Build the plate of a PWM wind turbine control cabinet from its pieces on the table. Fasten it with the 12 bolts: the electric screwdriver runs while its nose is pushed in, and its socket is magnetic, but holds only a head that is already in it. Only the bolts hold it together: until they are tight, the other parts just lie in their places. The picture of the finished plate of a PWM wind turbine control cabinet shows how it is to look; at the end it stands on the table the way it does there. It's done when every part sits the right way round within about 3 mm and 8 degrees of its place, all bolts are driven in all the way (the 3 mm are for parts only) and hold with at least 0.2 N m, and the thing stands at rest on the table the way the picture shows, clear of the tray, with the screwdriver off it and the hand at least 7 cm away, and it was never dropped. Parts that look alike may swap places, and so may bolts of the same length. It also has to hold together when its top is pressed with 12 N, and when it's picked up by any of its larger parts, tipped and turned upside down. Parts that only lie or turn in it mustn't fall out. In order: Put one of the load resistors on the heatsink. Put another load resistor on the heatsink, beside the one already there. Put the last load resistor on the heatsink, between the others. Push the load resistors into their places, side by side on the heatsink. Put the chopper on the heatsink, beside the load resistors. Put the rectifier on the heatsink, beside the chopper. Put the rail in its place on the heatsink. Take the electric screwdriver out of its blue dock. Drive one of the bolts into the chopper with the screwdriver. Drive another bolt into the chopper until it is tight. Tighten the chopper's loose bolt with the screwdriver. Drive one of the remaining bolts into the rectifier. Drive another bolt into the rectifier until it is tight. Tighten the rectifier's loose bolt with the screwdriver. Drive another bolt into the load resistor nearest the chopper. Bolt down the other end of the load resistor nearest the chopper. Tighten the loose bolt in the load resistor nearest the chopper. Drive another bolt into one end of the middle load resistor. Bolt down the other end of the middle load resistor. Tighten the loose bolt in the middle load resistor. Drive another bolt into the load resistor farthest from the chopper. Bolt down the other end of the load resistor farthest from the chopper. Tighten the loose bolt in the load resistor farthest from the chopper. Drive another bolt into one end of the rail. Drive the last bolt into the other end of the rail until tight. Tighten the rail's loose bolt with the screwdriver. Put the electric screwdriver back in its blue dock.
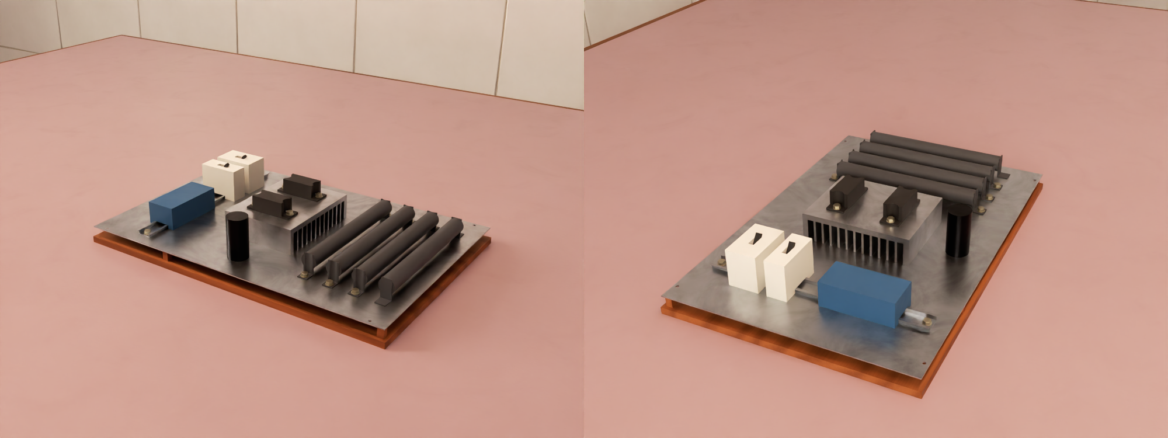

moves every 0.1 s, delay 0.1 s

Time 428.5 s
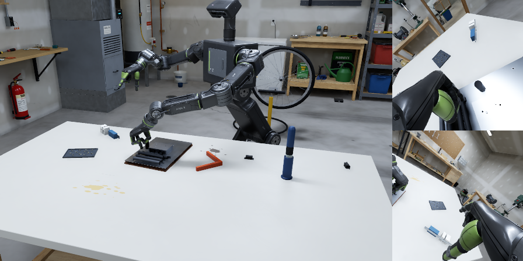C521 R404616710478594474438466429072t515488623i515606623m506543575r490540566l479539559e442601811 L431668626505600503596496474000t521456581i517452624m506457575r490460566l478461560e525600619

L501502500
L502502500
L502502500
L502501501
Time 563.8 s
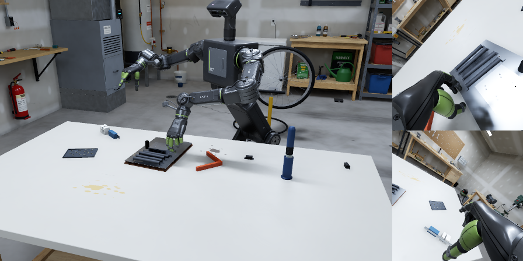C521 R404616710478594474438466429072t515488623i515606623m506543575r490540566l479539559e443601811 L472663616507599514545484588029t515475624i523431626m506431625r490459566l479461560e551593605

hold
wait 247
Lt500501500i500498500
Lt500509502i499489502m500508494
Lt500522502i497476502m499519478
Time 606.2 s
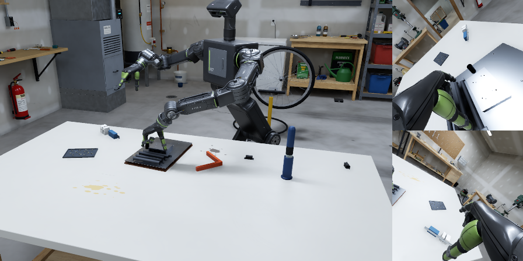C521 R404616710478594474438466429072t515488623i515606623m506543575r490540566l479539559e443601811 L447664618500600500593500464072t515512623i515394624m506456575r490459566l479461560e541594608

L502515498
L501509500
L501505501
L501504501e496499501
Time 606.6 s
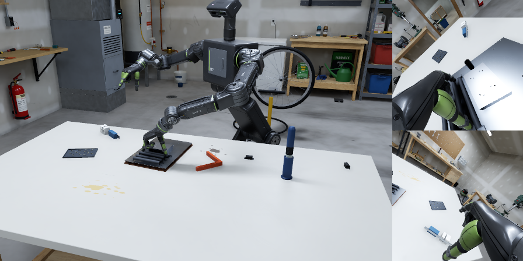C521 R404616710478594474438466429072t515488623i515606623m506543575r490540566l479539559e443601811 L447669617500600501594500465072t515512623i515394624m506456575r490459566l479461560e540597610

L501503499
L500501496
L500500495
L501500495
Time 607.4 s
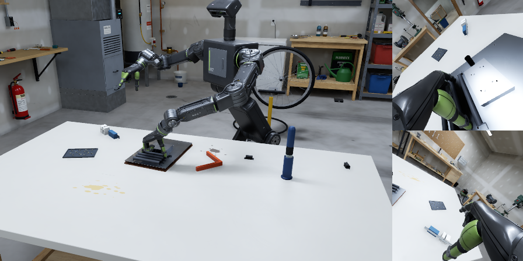C521 R404616710478594474438466429072t515488623i515606623m506543575r490540566l479539559e443601811 L447672615500600500594500465072t515513623i516394624m506456575r490459566l479461560e539598610

L502496502
L502494501
L501490500
L500487500
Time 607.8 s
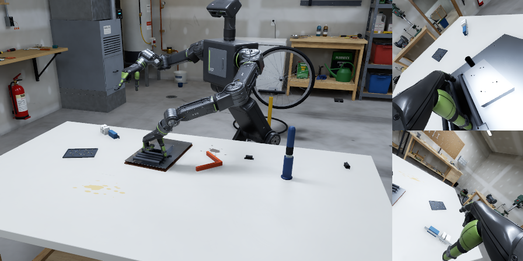C521 R404616710478594474438466429072t515488623i515606623m506543575r490540566l479539559e443601811 L447671615500600500594500465072t515512623i515394624m506456575r490459566l479461560e540597610

L499484501
L499485501
L500489500
hold
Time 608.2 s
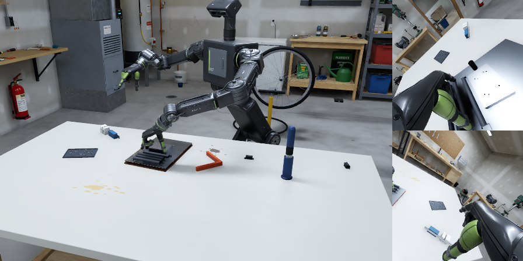C521 R404616710478594474438466429072t515488623i515606623m506543575r490540566l479539559e443601811 L446665615500600500594500465072t515512623i515394624m506456575r490459566l479461560e540595609

hold
hold
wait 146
L500499500
L498502493500501500500
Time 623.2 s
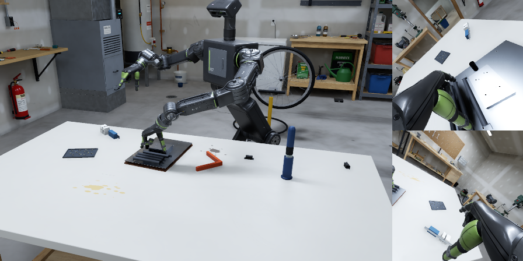C521 R404616710478594474438466429072t515488623i515606623m506543575r490540566l479539559e443601811 L446664615500600500594500465072t515512623i515394624m506456575r490459566l479461560e540594609

L494505486500502499500
L494508485
L495508489500501500500
L499508493
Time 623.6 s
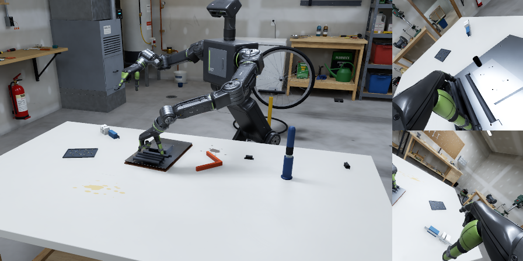C521 R404616710478594474438466429072t515488623i515606623m506543575r490540566l479539559e443601811 L444667610501600501593499463072t515512623i515394624m506456575r490459566l479461560e536597611

L501505498
L502504500
L502503501
L503504501
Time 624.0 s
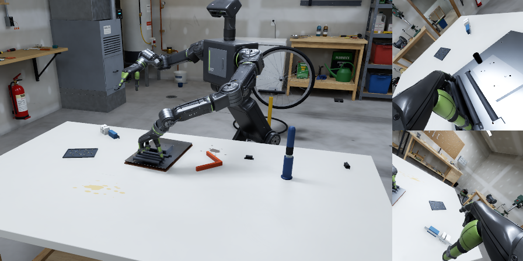C521 R404616710478594474438466429072t515488623i515606623m506543575r490540566l479539559e443601811 L443669609501600500593500462073t515513623i515394624m506456575r490459566l479461560e535599613

hold
Lt500499500
L502500499
L501497499
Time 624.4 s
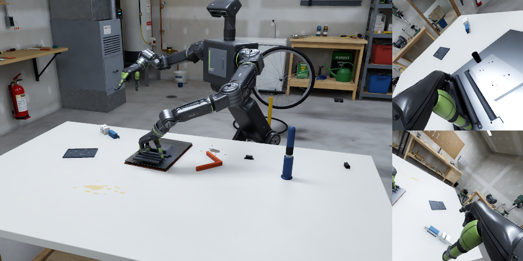C521 R404616710478594474438466429072t515488623i515606623m506543575r490540566l479539559e443601811 L444670609501600500593500463072t516512623i515394623m506456575r490459566l479461560e535599613

L501495499
L501492500
L501489500
L500487500
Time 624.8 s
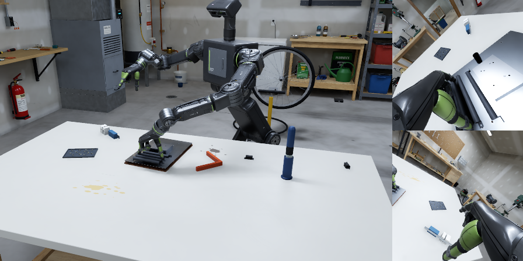C521 R404616710478594474438466429072t515488623i515606623m506543575r490540566l479539559e443601811 L444668608501600500593500463072t516512623i515394624m506456575r490459566l479461560e535598612

L500486501
L500490501
L501495501
hold
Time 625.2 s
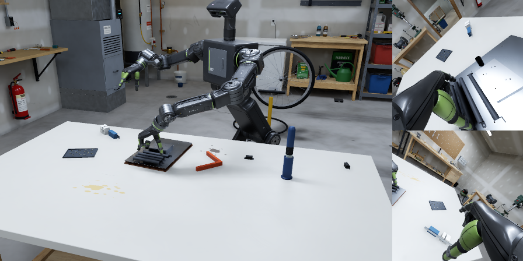C521 R404616710478594474438466429072t515488623i515606623m506543575r490540566l479539559e443601811 L443664609501600500593500463072t516512623i515394624m506456575r490459566l479461560e536596611

L501499500
hold
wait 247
L502499502
L506501508500500501500e505497497
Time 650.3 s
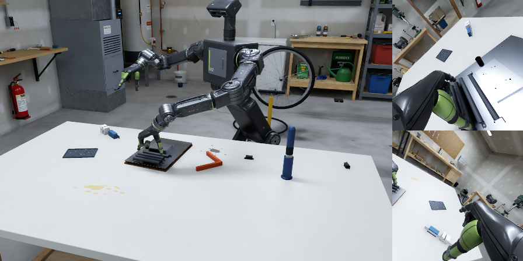C521 R404616710478594474438466429072t515488623i515606623m506543575r490540566l479539559e443601811 L443664609501600500593500463072t516512623i515394624m506456575r490459566l479461560e536596611

L510505514
L511509515500500501500
L509512512
L505512507
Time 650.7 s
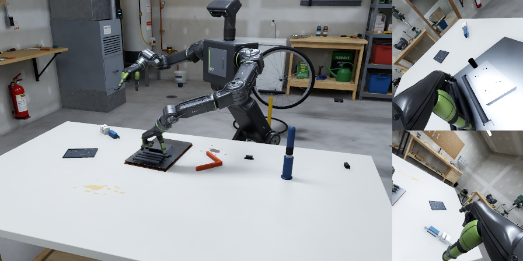C521 R404616710478594474438466429072t515488623i515606623m506543575r490540566l479539559e443601811 L447667614499600500593501462072t516512623i515394624m506456575r490459566l479461560e539596610

L502510502
L500507501
L500505500
L501503501
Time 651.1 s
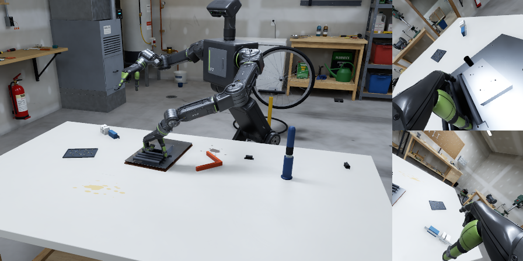C521 R404616710478594474438466429072t515488623i515606623m506543575r490540566l479539559e443601811 L447672615500600500593501462072t516512623i515394624m506456575r490459566l479461560e540598610

L501502501500500501500
L502501501
L502500502
L503499504
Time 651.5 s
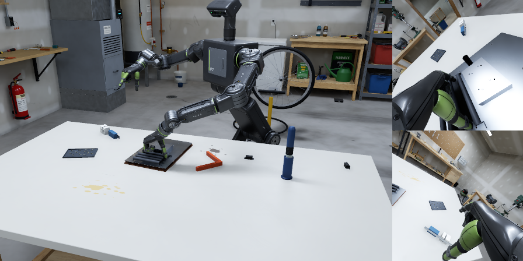C521 R404616710478594474438466429072t515488623i515606623m506543575r490540566l479539559e443601811 L447673615499600500593501463072t516512623i515394624m506456575r490459566l479461560e540599611

L503499505
L503498505
L503498506
L503499506
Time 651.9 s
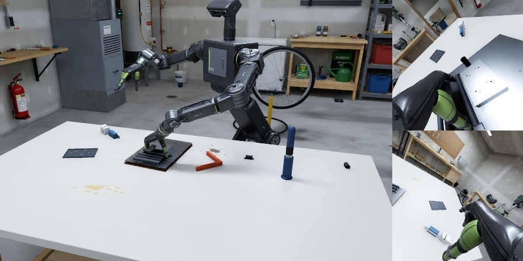C521 R404616710478594474438466429072t515488623i515606623m506543575r490540566l479539559e443601811 L448673617499600500593501462072t515512623i515394624m506456575r490459566l479461560e541599610

L503499505
L502499504
L502499502
L502499502
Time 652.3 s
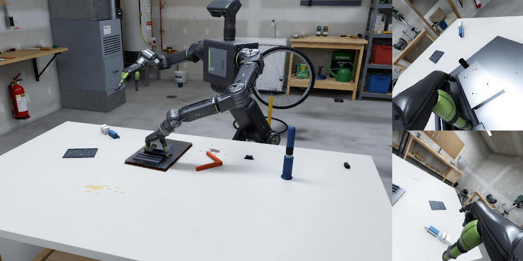C521 R404616710478594474438466429072t515488623i515606623m506543575r490540566l479539559e443601811 L449673619499600500593501463072t515512623i515394624m506456575r490459566l479461560e542599610

L502499502
hold
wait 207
L501499501
L501499502
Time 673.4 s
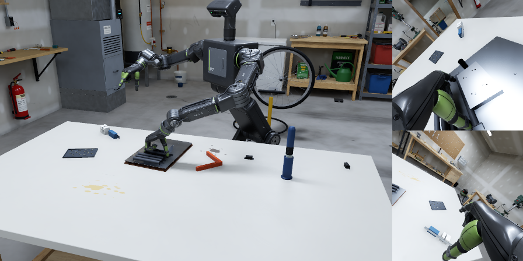C521 R404616710478594474438466429072t515488623i515606623m506543575r490540566l479539559e443601811 L449673620499600500593501462072t515512623i515394624m506456575r490459566l479461560e542599610

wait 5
Li501500500
hold
hold
hold
Lt501500499
Lt501499500
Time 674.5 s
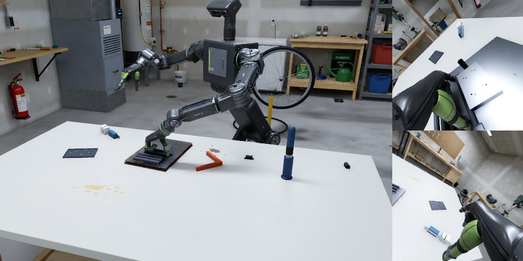C521 R404616710478594474438466429072t515488623i515606623m506543575r490540566l479539559e443601811 L449673620499600500593501463072t515512623i515394623m506456575r490459566l479461560e542599610

Lt501497500i501501500
Lt501496501i501502500
Li501503501
Li501504502
Li501505502
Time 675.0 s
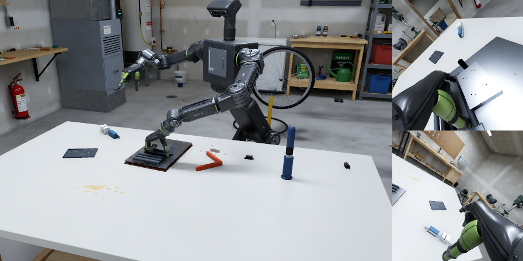C521 R404616710478594474438466429072t515488623i515606623m506543575r490540566l479539559e443601811 L449673620499600500593501463068t515509623i515396623m506456575r490459566l479461560e542599610

L501497500i501506502
Li501505501
L501496501i501504501
L502496501t500502501
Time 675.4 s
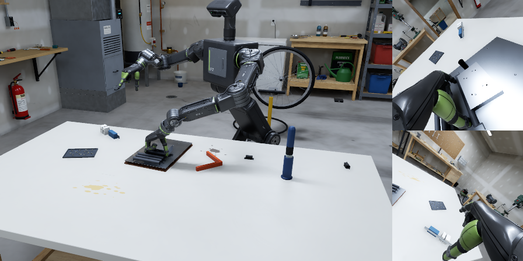C521 R404616710478594474438466429072t515488623i515606623m506543575r490540566l479539559e443601811 L449672620499600501593501463064t515508623i515401625m506456575r490459566l479461560e542598610

L502496501t500503500
L502497501t500504499
L502497501
Lt500501500
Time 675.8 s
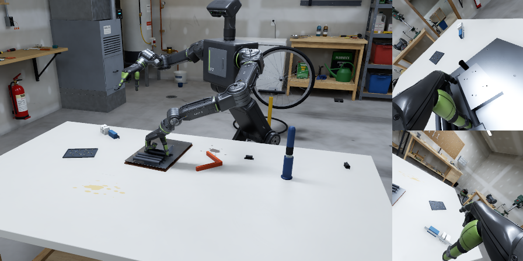C521 R404616710478594474438466429072t515488623i515606623m506543575r490540566l479539559e443601811 L449671620499600500593501463066t515511623i515403626m506456575r490459566l479461560e542598609

L501497500
L501497501
hold
L501498501
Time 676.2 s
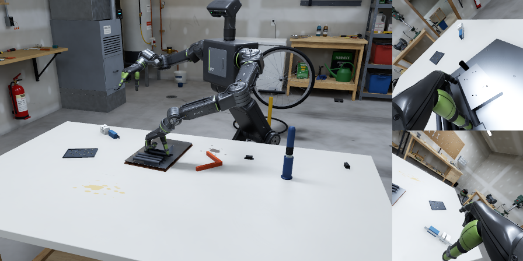C521 R404616710478594474438466429072t515488623i515606623m506543575r490540566l479539559e443601811 L449670620499600501593501463067t515512623i516403626m506456575r490459566l479461560e542597609

L501498501
L501498501
L501498501
L501498501
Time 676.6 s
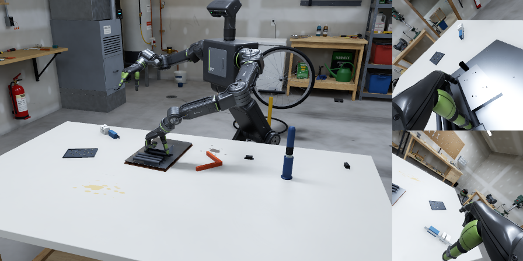C521 R404616710478594474438466429072t515488623i515606623m506543575r490540566l479539559e443601811 L449670621499600501593501463067t515512623i516403626m506456575r490459566l479461560e543597609

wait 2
L501499501i500499500
hold
L502499502
hold
L501499501
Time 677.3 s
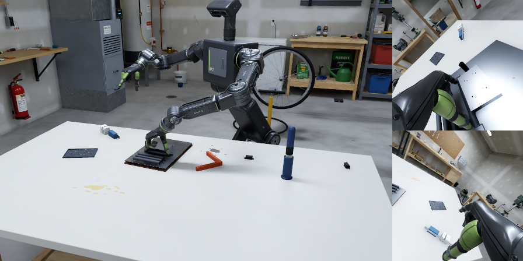C521 R404616710478594474438466429072t515488623i515606623m506543575r490540566l479539559e443601811 L449670621499600500593501463068t515512623i515402626m506456575r490459566l479461560e543597609

Li501499500
hold
Li501499499
Li501499499
Li501498499
Li501499500
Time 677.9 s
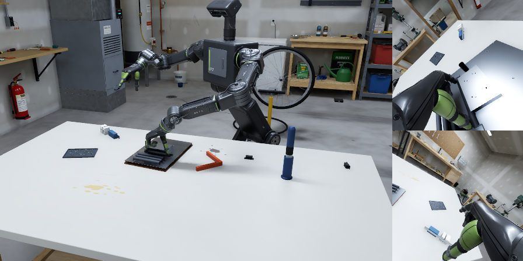C521 R404616710478594474438466429072t515488623i515606623m506543575r490540566l479539559e443601811 L449670621499600500593501463068t515512623i515401625m506456575r490459566l479461560e543597609

Li501500500
Li501502501
Li500502501
Li500503501
Li500503501
hold
Li501503501
hold
Li501502500
hold
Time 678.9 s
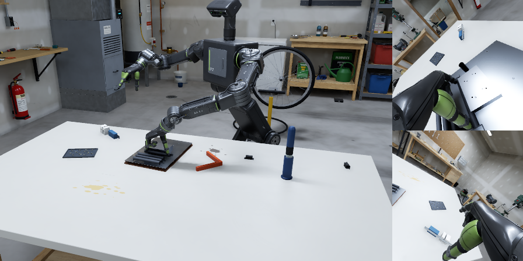C521 R404616710478594474438466429072t515488623i515606623m506543575r490540566l479539559e443601811 L449670621499600501593502463068t515512623i515402626m506456575r490459566l479461560e543597609

Li500501500
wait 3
Li501502501
hold
hold
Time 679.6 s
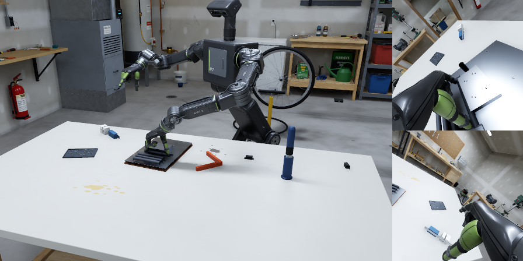C521 R404616710478594474438466429072t515488623i515606623m506543575r490540566l479539559e443601811 L449670621499600501593502463068t515512623i515402626m506456575r490459566l479461560e543597609

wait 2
Li501501500
Li501500500
Li501499500
Li500499500
hold
Li500499499
Li501499499
Li501498499
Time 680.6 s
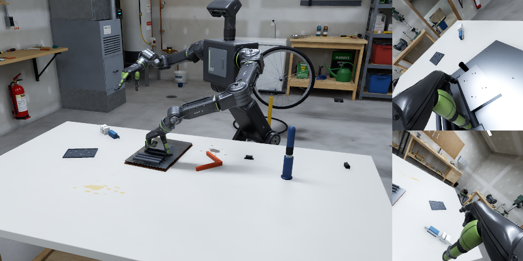C521 R404616710478594474438466429072t515488623i515606623m506543575r490540566l479539559e443601811 L449670621499600501593501463068t515512623i515401626m506456575r490459566l479461560e543597609

hold
Li501500500
hold
Li500502501
Li500503501
Li500504501
hold
Li501503501
Li501503501
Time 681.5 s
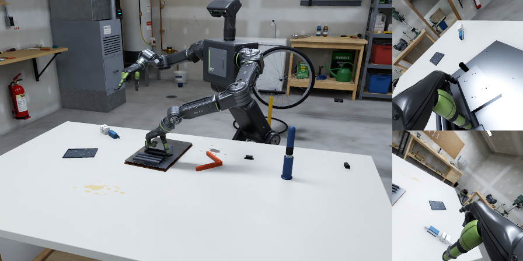C521 R404616710478594474438466429072t515488623i515606623m506543575r490540566l479539559e443601811 L449670621499600501593502463067t515512623i515403626m506456575r490459566l479461560e543597609

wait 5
Li501501500
hold
hold
hold
hold
Li501502501
hold
Li501503501
hold
Li502502500
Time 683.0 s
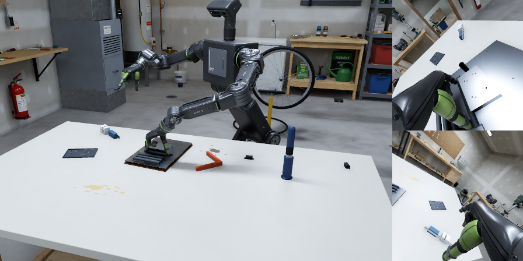C521 R404616710478594474438466429072t515488623i515606623m506543575r490540566l479539559e443601811 L449670621499600501593502463067t515512623i515403626m506456575r490459566l479461560e543597609

hold
Li501501500
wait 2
Li501502501
hold
Li501503501
hold
Li501502500
hold
Li501501500
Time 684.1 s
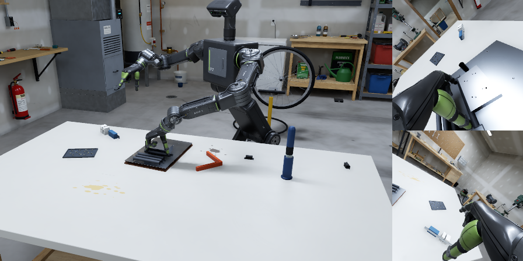C521 R404616710478594474438466429072t515488623i515606623m506543575r490540566l479539559e443601811 L449670621499600501593502463067t515512623i515404626m506456575r490459566l479461560e543597609

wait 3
Li502502501
hold
Li502503501
Li501503501
hold
Li501502500
Li501501500
hold
Li501501500
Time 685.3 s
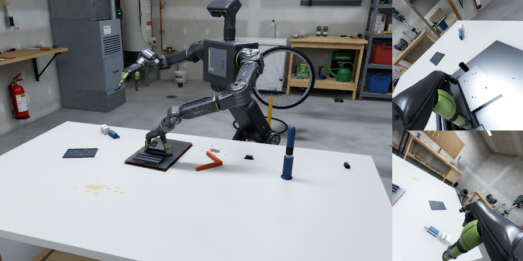C521 R404616710478594474438466429072t515488623i515606623m506543575r490540566l479539559e443601811 L449670621499600501593502463067t515512623i515403626m506456575r490459566l479461560e543597609

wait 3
Li501502501
hold
Li501503501
hold
hold
Li501502501
Li501501500
hold
Li502500500
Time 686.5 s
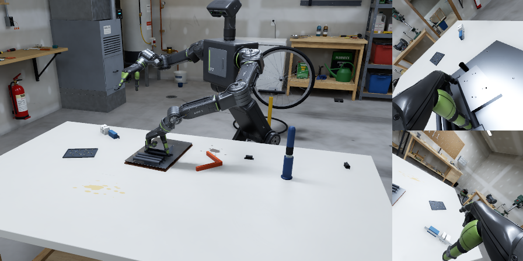C521 R404616710478594474438466429072t515488623i515606623m506543575r490540566l479539559e443601811 L449670621498600501593502463067t515512623i515404626m506456575r490459566l479461560e543597609

hold
hold
hold
Li501500500
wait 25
Li501499500
hold
hold
hold
hold
hold
hold
hold
hold
hold
hold
Li501499500
hold
hold
Li501498499
hold
Li500498499
hold
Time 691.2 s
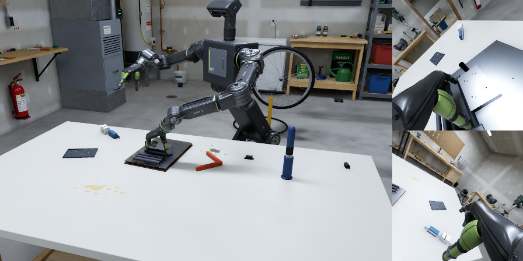C521 R404616710478594474438466429072t515488623i515606623m506543575r490540566l479539559e443601811 L449670621499600501593501463068t515512623i516402625m506456575r490459566l479461560e543597609

Li501500501
Li501501501
Li501503501
hold
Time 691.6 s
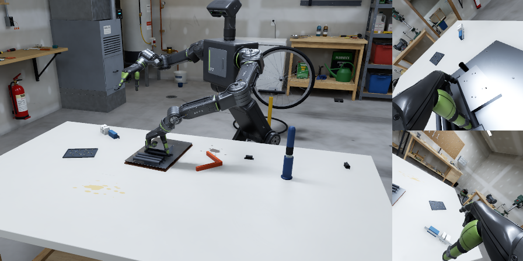C521 R404616710478594474438466429072t515488623i515606623m506543575r490540566l479539559e443601811 L449670621499600501593502463068t515512623i515402626m506456575r490459566l479461560e543597609

Li501502500
hold
hold
hold
Li501502501
Li501503501
Li501504501
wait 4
Li501504501
hold
hold
Li500503501
hold
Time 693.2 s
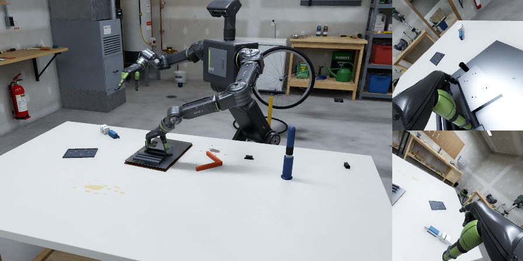C521 R404616710478594474438466429072t515488623i515606623m506543575r490540566l479539559e443601811 L449670621498600501593502463067t515512623i516404626m506456575r490459566l479461560e543597609

hold
Li501502500
Li501501500
Li501500500
hold
hold
hold
Li502500500
hold
Li502499500
hold
L501499501i501499500
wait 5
Li501499500
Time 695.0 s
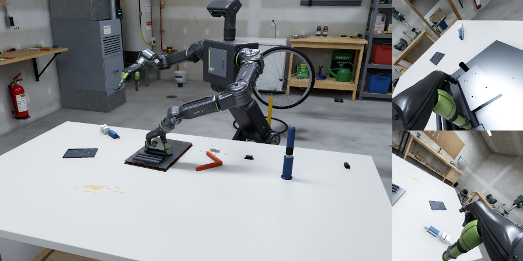C521 R404616710478594474438466429072t515488623i515606623m506543575r490540566l479539559e443601811 L449670621499600501593501463067t515512623i516403626m506456575r490459566l479461560e543597609

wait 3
Li501499500
hold
Li501498500
Li501498499
hold
Li501499499
hold
hold
Li500501501
Li500502501
